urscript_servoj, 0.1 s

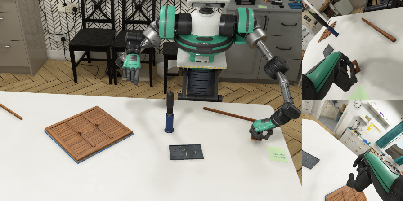R joints 36 42 2 118 42 -86 14, 552 -313 282, 28 2 -96, 96 8 28, 11, tips 18 28 106, 17 66 108, 6 43 74, -10 41 66, -21 39 59. L joints 64 31 -46 45 89 -95 -102, 561 256 27, 0 0 -100, 29 96 0, 0, tips 18 -35 106, 19 -54 108, 7 -45 63, -10 -43 56, -22 -42 51. Torso joints 232. Base. Camera 1851 -124 1027, -84 -8 -53, -9 100 0
servoj([0.6202, 0.7308, 0.0354, 2.0571, 0.7261, -1.5036, 0.2432]) # right
rq_move(226) # right
set_thumb([0.018, 0.028, 0.106]) # right
set_index([0.017, 0.066, 0.108]) # right
set_middle([0.006, 0.043, 0.074]) # right
set_ring([-0.010, 0.041, 0.066]) # right
set_little([-0.021, 0.039, 0.059]) # right
servoj([1.1240, 0.5385, -0.7984, 0.7929, 1.5490, -1.6508, -1.7839]) # left
rq_move(255) # left
set_thumb([0.018, -0.035, 0.106]) # left
set_index([0.019, -0.054, 0.108]) # left
set_middle([0.007, -0.045, 0.063]) # left
set_ring([-0.010, -0.043, 0.056]) # left
set_little([-0.022, -0.042, 0.051]) # left
set_torso([0.232])
set_base([0.000, 0.000, 0.0000])

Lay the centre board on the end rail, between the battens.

servoj([0.6197, 0.7305, 0.0348, 2.0580, 0.7252, -1.5036, 0.2437]) # right
rq_move(225) # right
set_thumb([0.018, 0.028, 0.107]) # right
set_index([0.018, 0.065, 0.108]) # right
set_middle([0.006, 0.044, 0.074]) # right
servoj([1.1165, 0.6298, -0.7954, 0.9417, 1.6209, -1.6249, -1.6284]) # left
rq_move(254) # left
set_thumb([0.018, -0.041, 0.103]) # left
set_index([0.019, -0.049, 0.106]) # left
set_middle([0.007, -0.045, 0.062]) # left
set_ring([-0.011, -0.043, 0.056]) # left
set_little([-0.021, -0.042, 0.051]) # left
